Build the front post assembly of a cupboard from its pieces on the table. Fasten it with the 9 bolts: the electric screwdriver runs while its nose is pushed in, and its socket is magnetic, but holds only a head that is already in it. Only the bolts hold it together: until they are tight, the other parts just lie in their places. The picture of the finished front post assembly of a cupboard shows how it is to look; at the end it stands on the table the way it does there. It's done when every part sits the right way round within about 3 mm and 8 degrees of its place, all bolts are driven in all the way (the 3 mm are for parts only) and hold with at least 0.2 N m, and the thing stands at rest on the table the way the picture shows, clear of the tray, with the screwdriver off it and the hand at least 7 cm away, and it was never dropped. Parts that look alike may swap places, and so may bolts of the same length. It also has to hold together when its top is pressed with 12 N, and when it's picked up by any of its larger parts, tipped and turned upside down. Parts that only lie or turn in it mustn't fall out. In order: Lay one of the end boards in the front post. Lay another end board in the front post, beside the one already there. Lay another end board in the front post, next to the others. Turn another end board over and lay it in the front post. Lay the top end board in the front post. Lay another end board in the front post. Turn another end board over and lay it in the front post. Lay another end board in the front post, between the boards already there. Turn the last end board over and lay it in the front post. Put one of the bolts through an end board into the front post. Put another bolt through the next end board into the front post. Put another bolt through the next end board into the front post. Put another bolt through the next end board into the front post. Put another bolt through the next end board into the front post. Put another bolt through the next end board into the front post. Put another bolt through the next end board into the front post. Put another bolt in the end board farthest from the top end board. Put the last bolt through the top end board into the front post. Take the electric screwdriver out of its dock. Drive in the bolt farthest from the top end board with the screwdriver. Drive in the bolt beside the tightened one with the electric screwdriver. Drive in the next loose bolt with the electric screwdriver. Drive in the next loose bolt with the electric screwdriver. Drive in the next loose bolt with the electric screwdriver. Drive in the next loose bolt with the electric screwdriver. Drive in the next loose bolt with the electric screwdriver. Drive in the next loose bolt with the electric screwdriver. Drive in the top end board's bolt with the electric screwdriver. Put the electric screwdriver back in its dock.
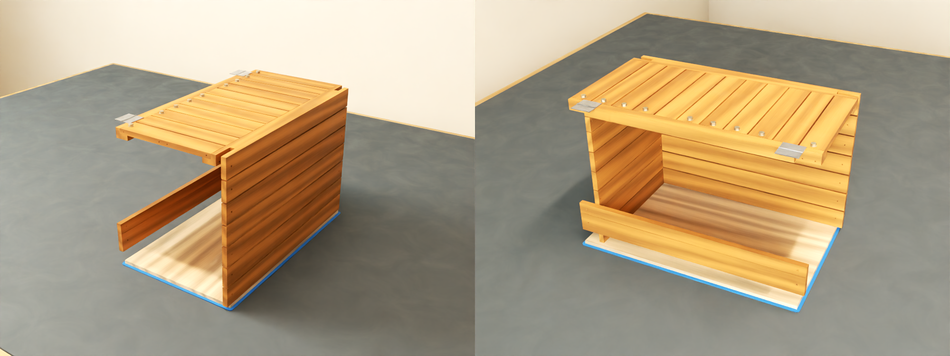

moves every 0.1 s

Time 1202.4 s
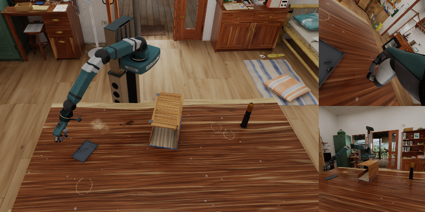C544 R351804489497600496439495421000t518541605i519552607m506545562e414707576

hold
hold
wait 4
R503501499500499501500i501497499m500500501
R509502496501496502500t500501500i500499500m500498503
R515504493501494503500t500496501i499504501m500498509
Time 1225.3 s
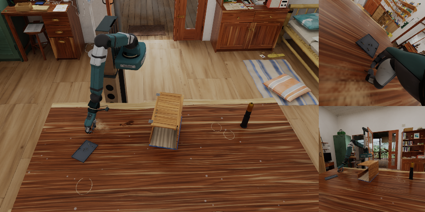C544 R388815517498600493456493410000t518536606i518558608m507543574e415686583

R494492504494504500500
R494492504495504500500
R496495503497502500500
hold
hold
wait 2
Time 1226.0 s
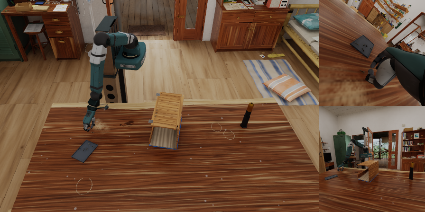C544 R387813519497599487453487413000t518536606i518558608m507543574e414684585

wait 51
R502503498
R507507496500499500500
R509510496500498500500
R507510496
R504509498
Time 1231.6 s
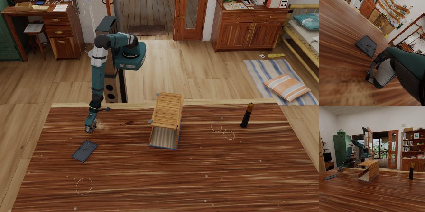C544 R389816517497599487454487412000t518536606i518558608m507543574e415687583

R502509499
R501509500
R501509501
R500506501
hold
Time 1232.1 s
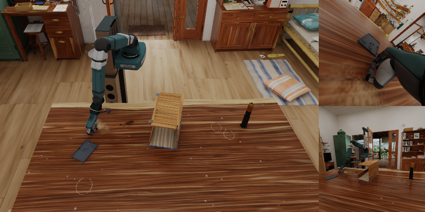C544 R390821517497599487454487412000t518536606i518558608m507543574e415691581

hold
Rt500500501
hold
Rt500501501
hold
hold
hold
Rt499499501
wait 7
Rt500498501
hold
Rt500503500i501495500
Rt500504500
R501500500i501495500
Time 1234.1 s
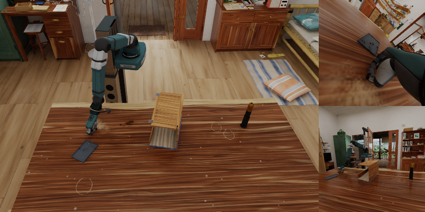C544 R390821517497599487454487412000t518539606i519554608m507543574e415691581

Rt500503500i500497500
Rt500503500
Rt500500499i500498499
Rt500500498i500498498m500500497
hold
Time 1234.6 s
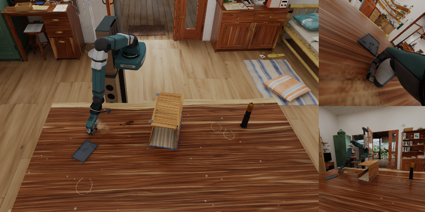C544 R390821517497599487454487412000t517539606i519552608m507543572e415691581

Rt500503499i500497499m500500497
Rm500500497
hold
hold
hold
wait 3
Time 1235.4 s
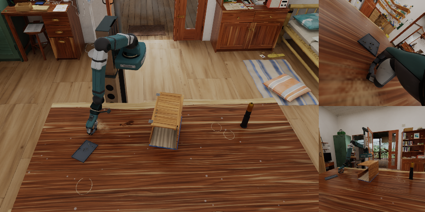C544 R390821517497599487454487412000t517540607i519552609m507544569e415691581

R500499500t501502499
R500498500i501498498
R500496500t500501499m500500501
R500495500
R500494500i500498499m500500502
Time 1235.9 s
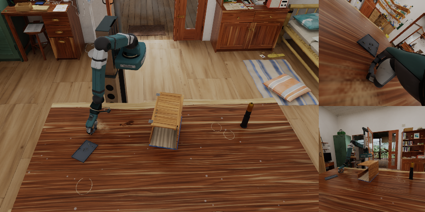C544 R390819517497599487454487412000t518539606i520552608m507544569e415690582

R500494500i500499499
R500495500
hold
Rm499500501
Rt500501500
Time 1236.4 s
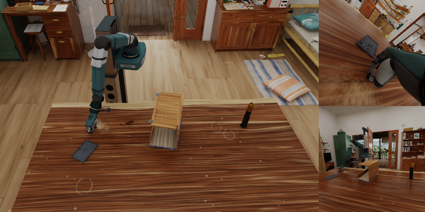C544 R390817517497599487454487412000t517539606i519552608m506543571e415688582

Rm500500501
hold
hold
hold
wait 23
R501495500
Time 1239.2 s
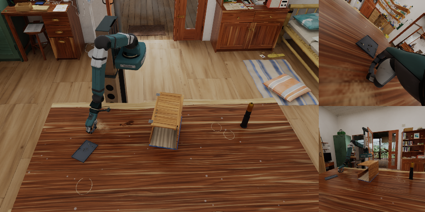C544 R390817517497599487454487412000t517540606i519552608m507543572e415688582

R501488499500499501500
R504481498500498502500
R509477498500496502500
R513475497500495503500
R514475496499494504500
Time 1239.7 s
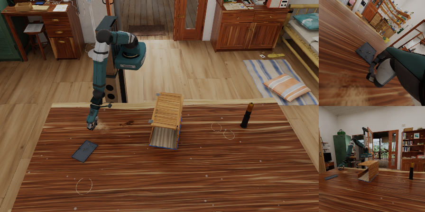C544 R394806516494599486461485409000t517540606i519552608m507543572e419680585

R515475496499493504500
R517475496500493504500
R518475497500493504500
R517476498500493504500
R517477497499493504500
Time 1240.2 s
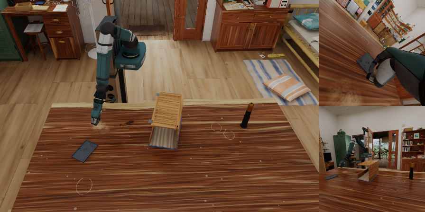C544 R402793514488598484474482405000t517540606i519552608m507543572e425670590

R517479497499493504500
R517479497499494504500
R516478498500494504500
R517477498500493504500
R518477499499493504500
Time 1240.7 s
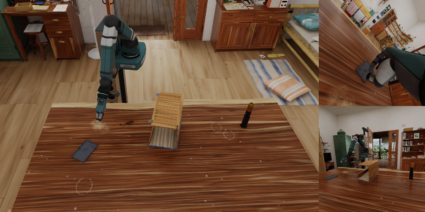C544 R411781513483597481488479403000t517540606i519552608m507543572e431662596

R519477499499493504500
R519476498499493504500
R520477498499492505500
R521479497498491506500
R523481497498491506500
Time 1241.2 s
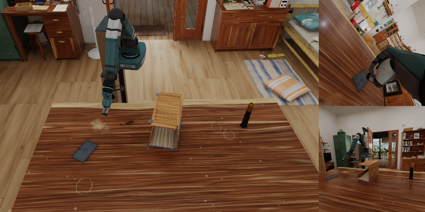C544 R421769511477594475505476403000t517540606i519552608m507543572e437655603

R525483498499491506500
R526485499498490506500
R527489500498490507500
R528493501498489507500
R528495501497489507500
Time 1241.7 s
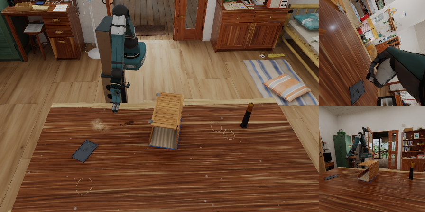C544 R434762510470590467526475407000t517540606i519552608m507543572e443651607

R528497501497490507500
R528499502497490506500
R527500503497490506500
R526500503497490507500
R526500503497490506500
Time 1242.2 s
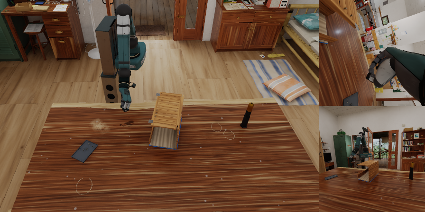C544 R448761511466584457546475415000t517540606i519552608m507543572e448651607

R525501503497491506500
R525501503496491506500
R525501504496491506500
R525501505497491506500
R524500506497491506500
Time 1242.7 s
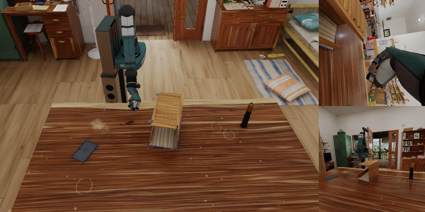C544 R460762512465577446562476425000t517540606i519552608m507543572e453651607

R523500505496491506500
R523501504496492506500
R522502505496492506500
R521502507496492506500
R521502509496492506500
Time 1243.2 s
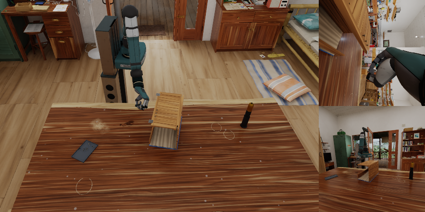C544 R472762515465568435575479438000t517540606i519552608m507543572e457652606

R521501509495492505500
R521500509495492505500
R521501509496492506500
R522501509496492506500
R523502509495492505500
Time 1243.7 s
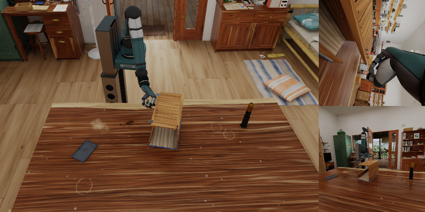C544 R483762519469559425586484451000t517540606i519552608m507543572e462653606

R522502509495492505500
R522502510495492505500
R522501511495492505500i500499500
R522501511495492505500
R519501510495493504500
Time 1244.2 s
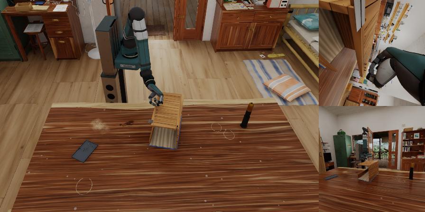C544 R495762523475549416593488465000t517540606i519552608m507543572e467654606

R515502508496494504500
R510505506497496503500
R506508503i500499499
R503509501
R501509500
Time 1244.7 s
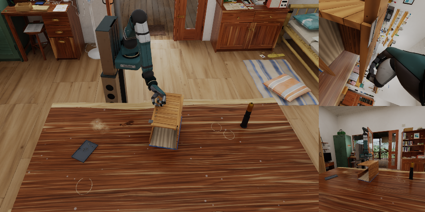C544 R498765525477545413595490470000t517540606i519552608m507543572e470657603

R500508500
R500504500
hold
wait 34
R501500500
hold
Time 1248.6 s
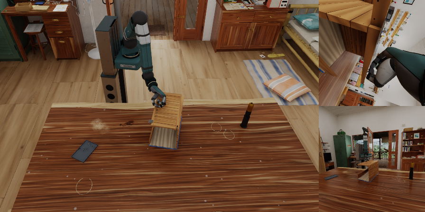C544 R499767525477545414595490470000t517540606i519552608m507543572e471659602

hold
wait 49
Rt500499500i500501500
Rt500497500i500503500
Rt500494500i499505500
Rt499486500i498514500m500500501
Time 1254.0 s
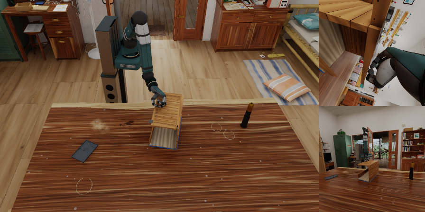C544 R499767525477545414595490470000t517535606i519557608m507543572e471659602

Rt500489500i498514499m500500502
Rt500491501i499510500
Rt500497500
Rt500498500
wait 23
R500497500
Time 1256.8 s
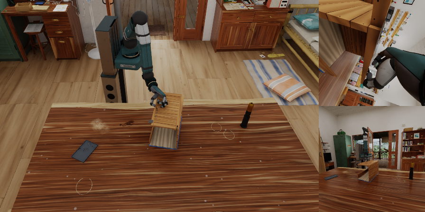C544 R499767525477545414595490470017t517524607i517569608m507543574e471659602

R500494501
R500491501
R501488501
R501486500
R501487499500500500500
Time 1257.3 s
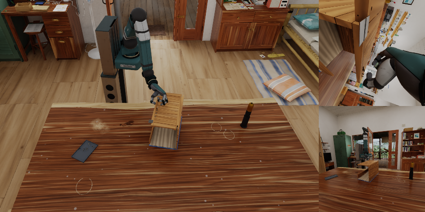C544 R499762525478545413595490470017t517524607i517569608m507543574e469655606

R500493499
hold
hold
hold
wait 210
R500500500501500500500t500501500
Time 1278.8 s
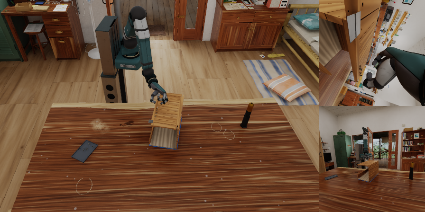C544 R499760525477545414595490470017t517524607i517569608m507543574e469654607

R499499500504502498500
R498498499507503495500i500498499
R498498498509505493500t500501500i500499500
R497499497512506492500t500501499i500499499
R497499497513507491500t500505498i501495498m500500499
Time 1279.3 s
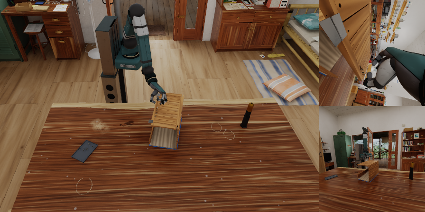C544 R498760524477561424591485461015t517526606i517568607m507543574e467651610

R497498497514508491500t501510497i502491497m500500497
R497499497514509491500t501515495i502487494
R497499497513509491500i502490496m500500497
R497499496513509491500t500494503i499506504m500500503
R497499495513510491500t499491505i498508506m500500502
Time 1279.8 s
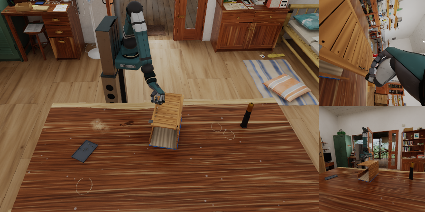C544 R496761523479581445580482442001t518535604i519560606m507543572e464649613

R497500495513510491500i498507504m500500502
R497500496513511492500t500498501i500500501m500500501
R497499497513511492500i500499500
R497499497512511492500t500501499
R497500496510510493500t500504498i500496498m500500499
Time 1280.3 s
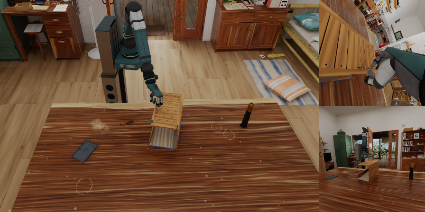C544 R495761523484594469563486424006t518531606i518562608m507543574e462649613

R498501497509509495500t500507497i501494497m500500497
R498500498507507496500t501509497i502492496m500500497
R498499498504505497500t500498502i500502502m500500502
Rm500500502
Rm499500503
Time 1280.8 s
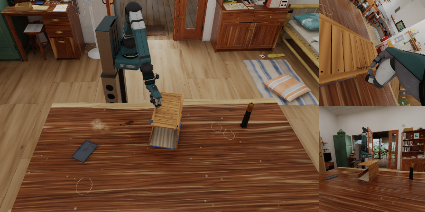C544 R494761522487597479555489417003t518534606i519560608m507543573e462649613

hold
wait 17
R501501501
R505506504501499500500
R509510507501498500500
R509511506500498500500
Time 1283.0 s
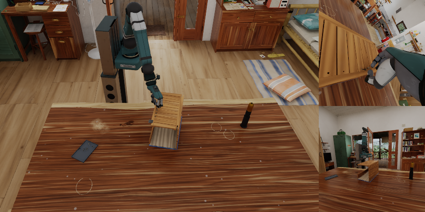C544 R497764524487597479557490418004t518533607i519561608m506543574e463650612

R506510504
R503509502
R501508501
R500508500
R500508500
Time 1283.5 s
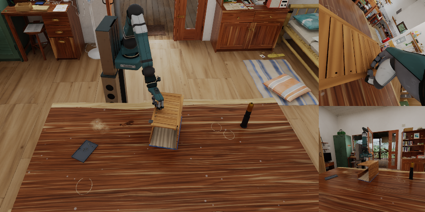C544 R497769524488597479558490419004t518533607i519561608m506543574e465652609

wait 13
Rt501499501
hold
hold
hold
hold
Rt501502501i500497500
Rt500505500i500495500
Ri500495500
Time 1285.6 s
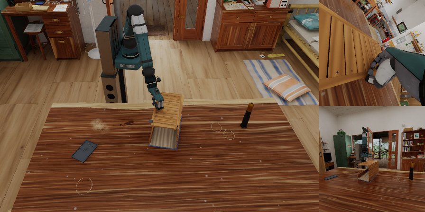C544 R498769525488597479558490419000t517536606i519558608m506543574e465652609

Ri500494500
Ri500494499
Rt500501500
R500501500t500502500i500499500
Rt500499500i500499500
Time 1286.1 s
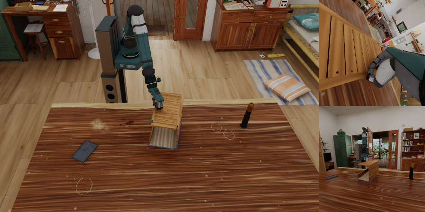C544 R498769524488597479558490419000t517538606i519552608m506543574e465652608

Rm500500499
Rt500500499i500498499m501500498
hold
Rm500500498
hold
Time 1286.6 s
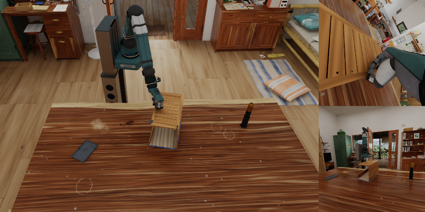C544 R498770524488597479557489419000t517538606i519551608m506543572e465652608

hold
hold
hold
hold
hold
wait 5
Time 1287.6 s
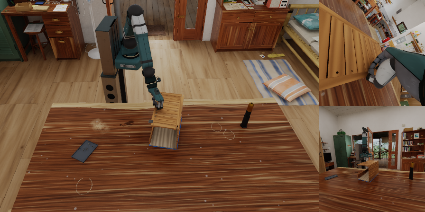C544 R498770524488597479557490419000t517538606i519551607m506543571e465652608

R500499500i500499500
R500498500
R500497500
R500496500
R500496500
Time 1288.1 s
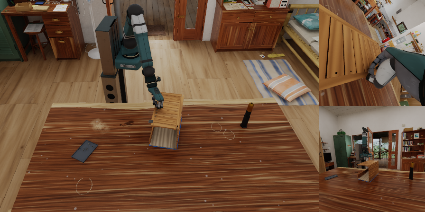C544 R498768524488597479558490419000t517538606i519551608m506543571e465652609

R500495501
R499494501
R499494500m500500501
R500496500
hold
